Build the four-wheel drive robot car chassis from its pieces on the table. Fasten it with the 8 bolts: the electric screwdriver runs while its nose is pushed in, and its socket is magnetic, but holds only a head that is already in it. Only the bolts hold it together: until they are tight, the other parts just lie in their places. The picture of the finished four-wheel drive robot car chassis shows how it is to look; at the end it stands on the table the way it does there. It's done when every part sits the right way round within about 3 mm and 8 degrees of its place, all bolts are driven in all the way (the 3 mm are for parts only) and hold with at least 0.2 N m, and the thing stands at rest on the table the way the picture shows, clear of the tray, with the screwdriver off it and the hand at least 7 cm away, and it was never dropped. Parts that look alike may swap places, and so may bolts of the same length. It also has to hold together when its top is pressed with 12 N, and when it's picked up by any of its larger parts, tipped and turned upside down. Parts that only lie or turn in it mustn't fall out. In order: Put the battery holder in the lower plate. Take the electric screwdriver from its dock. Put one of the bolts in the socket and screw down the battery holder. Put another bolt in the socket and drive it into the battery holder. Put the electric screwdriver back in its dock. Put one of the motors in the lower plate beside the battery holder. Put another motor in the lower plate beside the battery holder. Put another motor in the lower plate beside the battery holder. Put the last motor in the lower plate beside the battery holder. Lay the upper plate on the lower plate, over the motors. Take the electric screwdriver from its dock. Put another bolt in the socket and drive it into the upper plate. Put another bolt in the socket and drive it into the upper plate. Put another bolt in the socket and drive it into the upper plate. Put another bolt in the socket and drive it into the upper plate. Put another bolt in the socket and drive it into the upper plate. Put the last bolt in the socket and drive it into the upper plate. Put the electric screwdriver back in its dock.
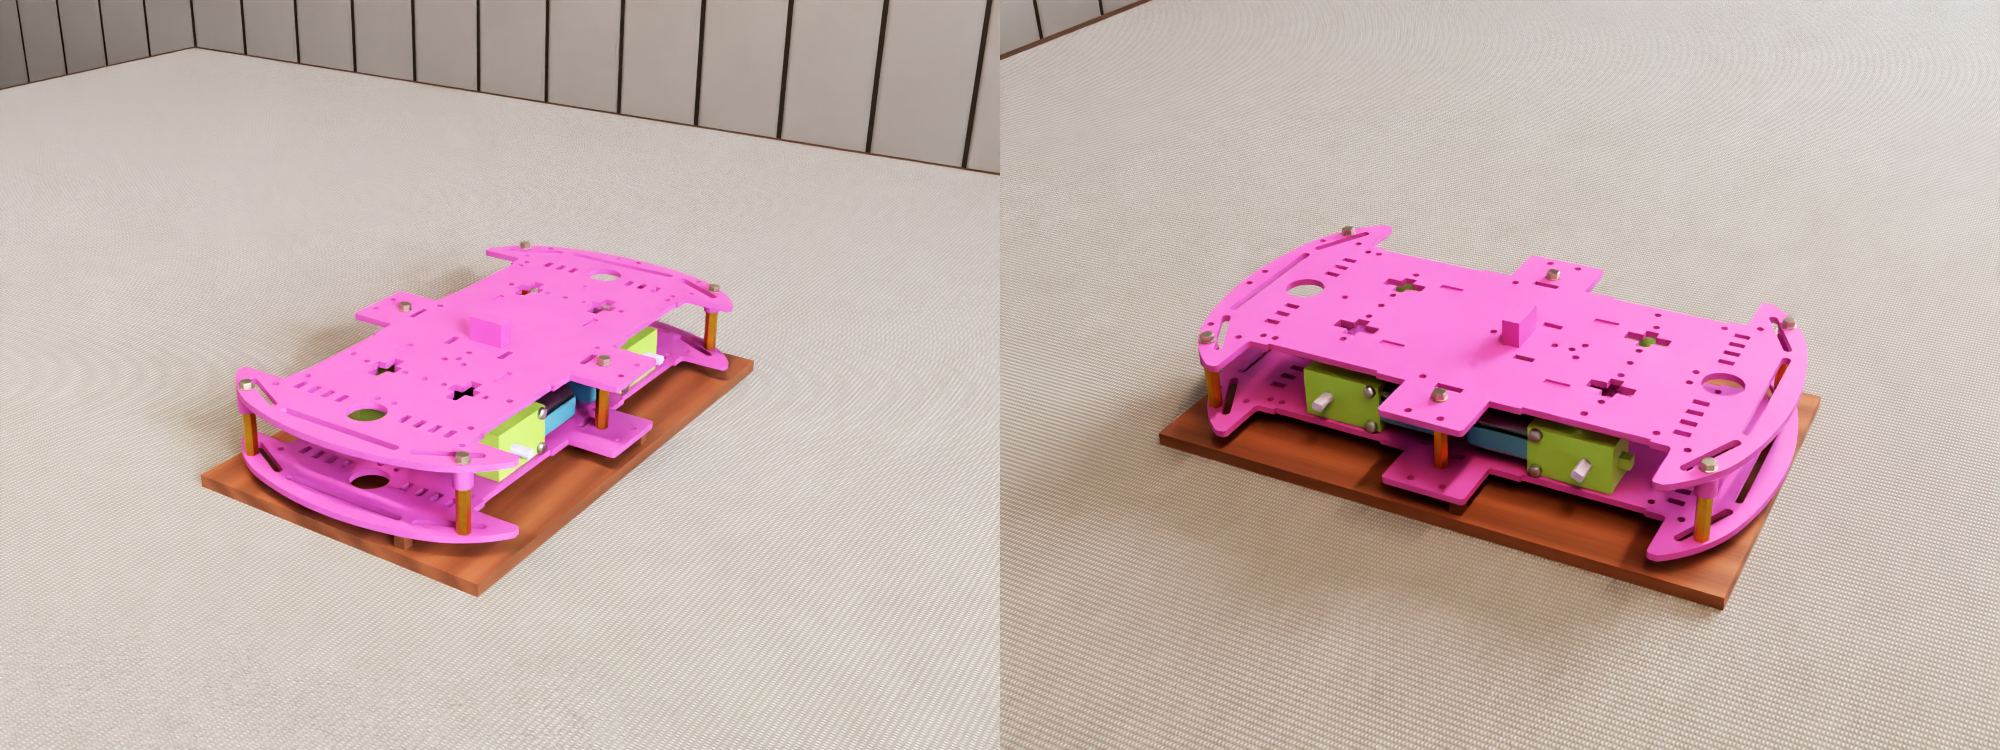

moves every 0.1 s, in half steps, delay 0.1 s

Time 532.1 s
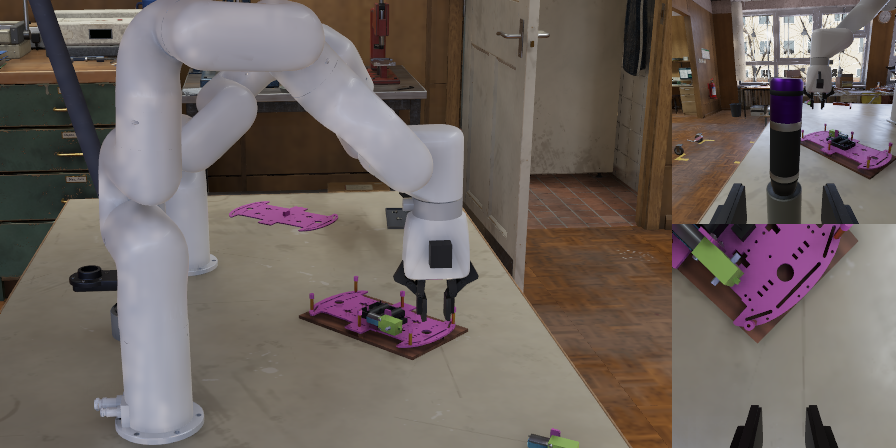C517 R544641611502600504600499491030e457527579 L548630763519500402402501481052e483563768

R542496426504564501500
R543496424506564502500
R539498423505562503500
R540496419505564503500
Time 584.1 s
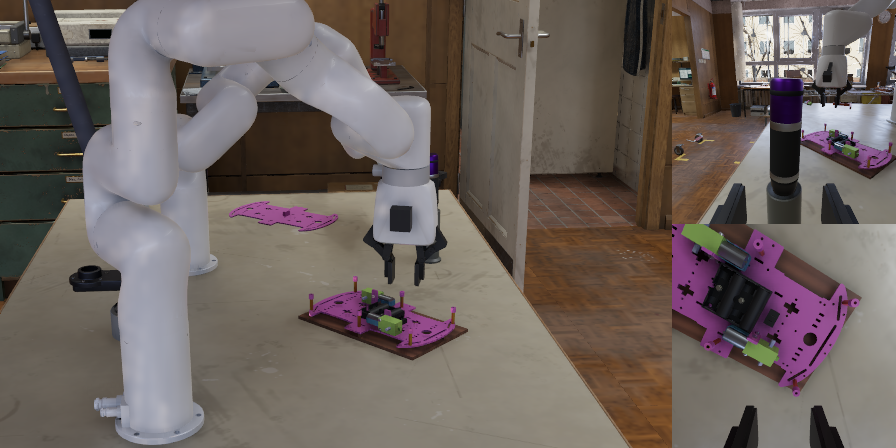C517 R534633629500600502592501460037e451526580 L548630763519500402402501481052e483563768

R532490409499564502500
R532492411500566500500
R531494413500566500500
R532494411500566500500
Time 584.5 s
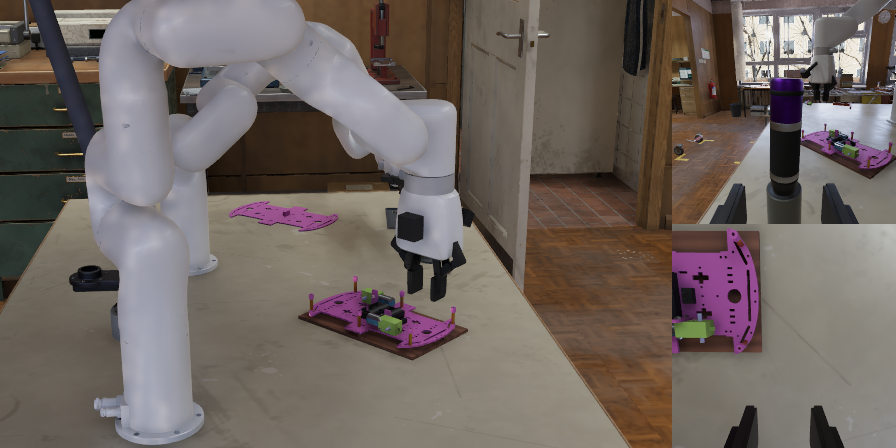C517 R540631609500600502560501420037e450526576 L548630763519500402402501481052e483563768

R533492407501566502500
R532492411501564502500
R531496405499566502500
R527500406499564502500
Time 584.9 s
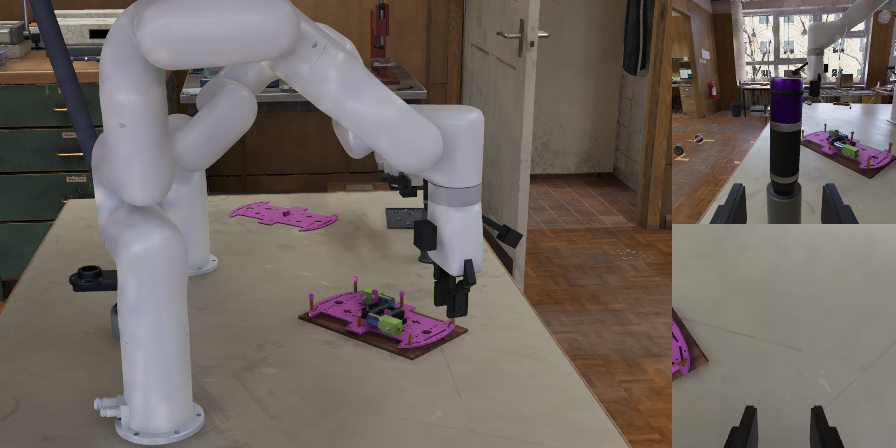C517 R547630592500600503520503402037e451526574 L548630763519500402402501481052e483563768

R529500406500564500500
R531502407500566500500
R530510409501564502500
R534512410501564502500
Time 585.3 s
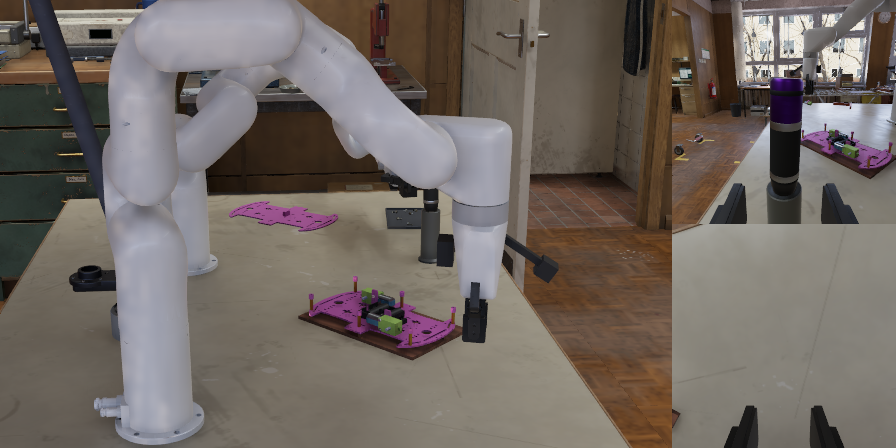C517 R554631568500600504465503406037e456527573 L548630763519500402402501481052e483563768

R533514405499566502500
R530514409500566500500
R530514409500566500500
R530516411499564502500e551520503
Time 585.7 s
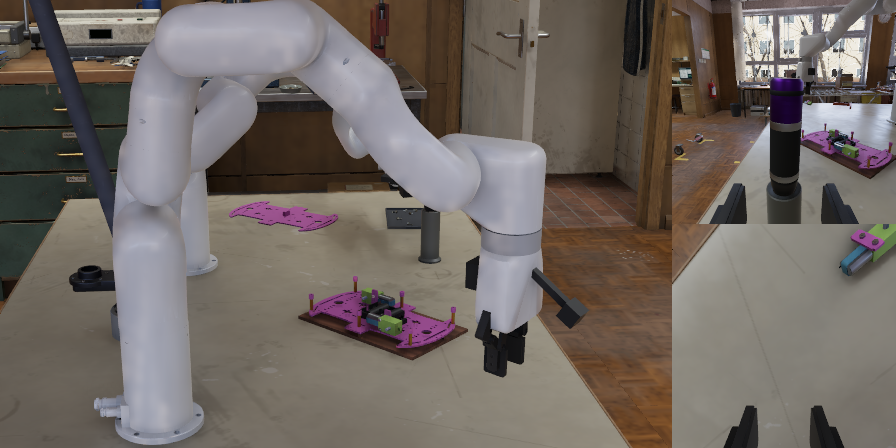C517 R560634551500600504428503431037e466530573 L548630763519500402402501481052e483563768

R532518411501564502500
R530518409501566502500
R532518409499564502500
R530524419499558502500
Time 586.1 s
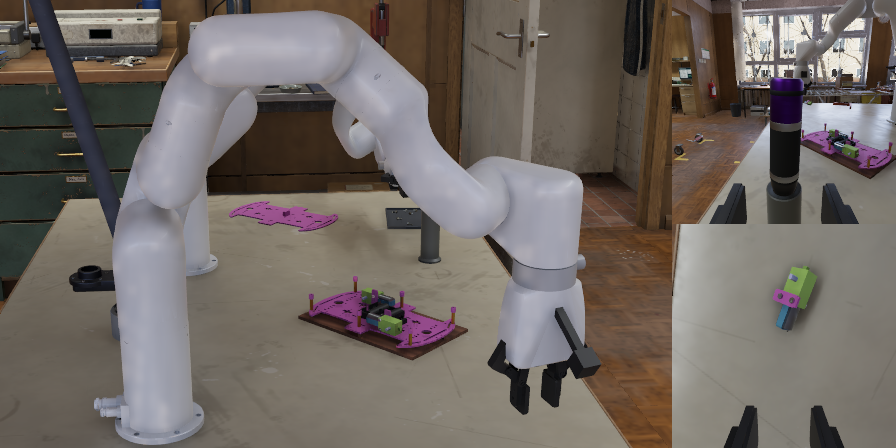C517 R568639528500600505402501480037e479536572 L548630763519500402402501481052e483563768

R520536441499544502500
R512540464500528500500
R507536483
R502524494
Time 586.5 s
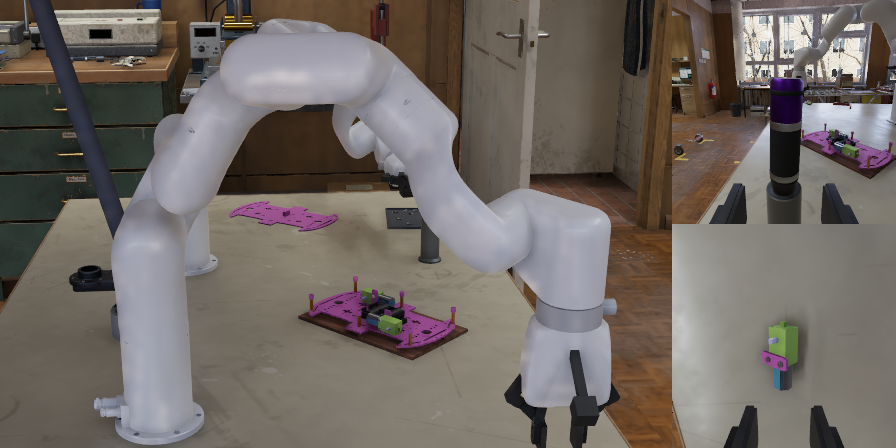C517 R570646521500600505400500498037e487543570 L548630763519500402402501481052e483563768

hold
R499504502500500500500
hold
hold
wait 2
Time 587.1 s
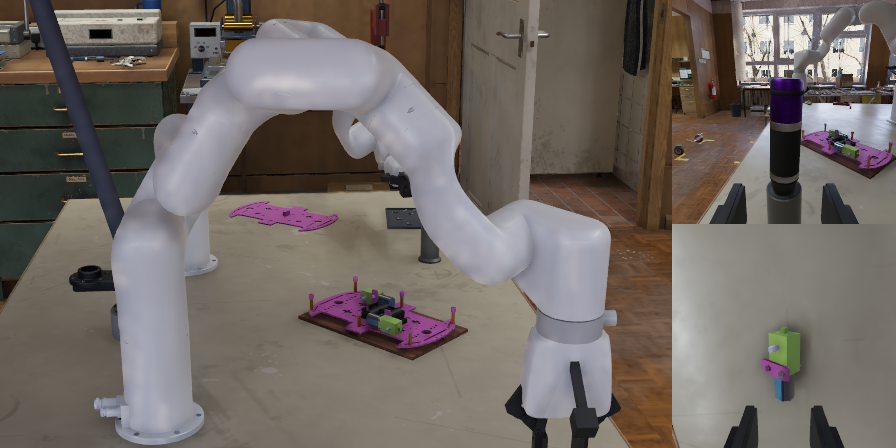C517 R571647521500600505400501498037e488543570 L548630763519500402402501481052e483563768

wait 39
R500502500
R499510502
R498524506
R498540508
R500546506498500501500
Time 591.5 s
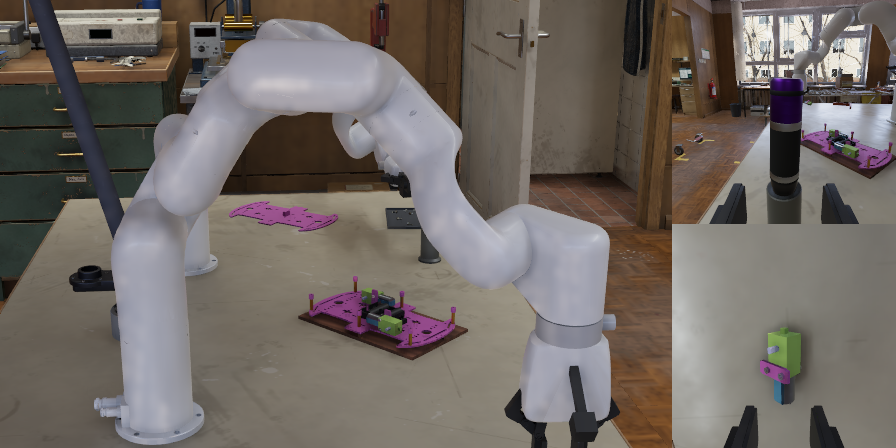C517 R571651522500600505400500498037e490544570 L548630763519500402402501481052e483563768

R501542502
R501534502
R498524499
R499516502
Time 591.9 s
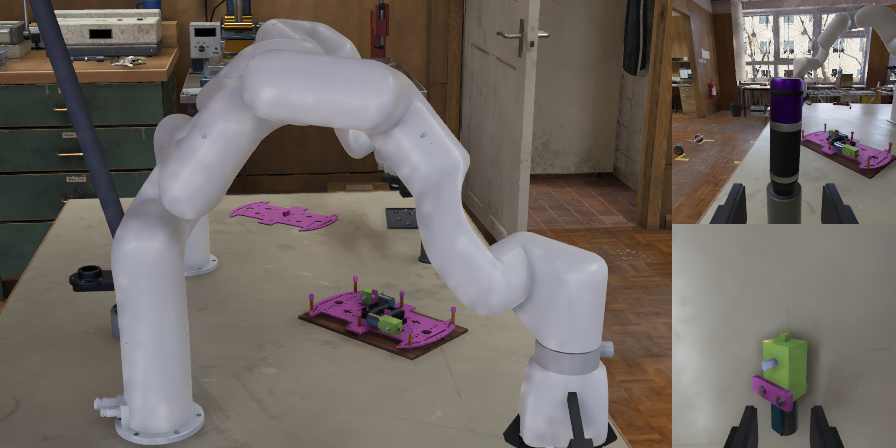C517 R570659522499600504400500498037e493547570 L548630763519500402402501481052e483563768

R502506501
hold
hold
R499500502500500500473
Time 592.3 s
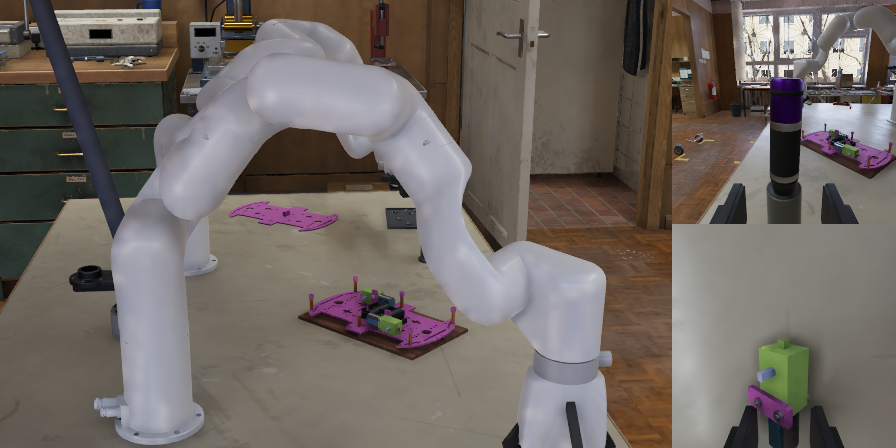C517 R571661522500600504400500498037e493548570 L548630763519500402402501481052e483563768

hold
hold
hold
hold
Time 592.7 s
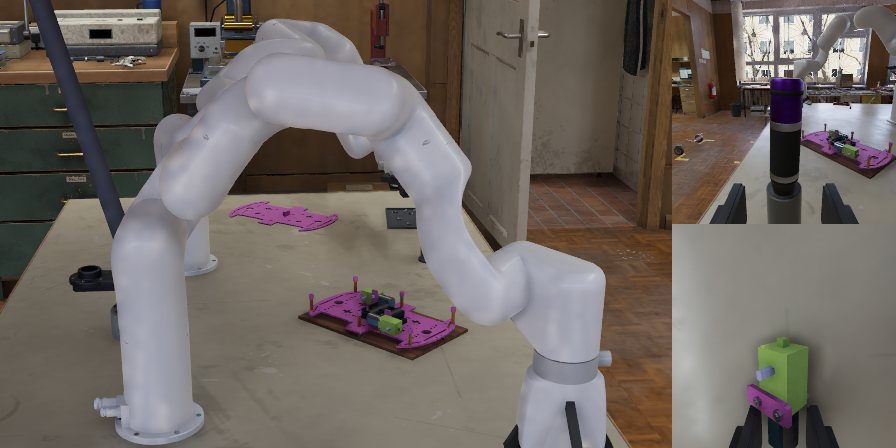C517 R571661523500600504400500498022e493548570 L548630763519500402402501481052e483563768

hold
hold
hold
hold
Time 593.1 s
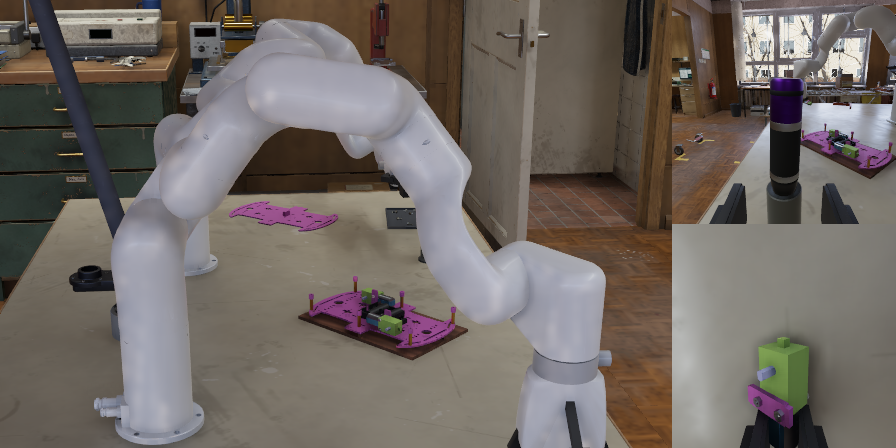C517 R571661523500600504400500498019e493548570 L548630763519500402402501481052e483563768

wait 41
L500500500500500500478
R500490500 L497494497
R500474500 L489484493502500501500
R500454508503496503500 L477466486
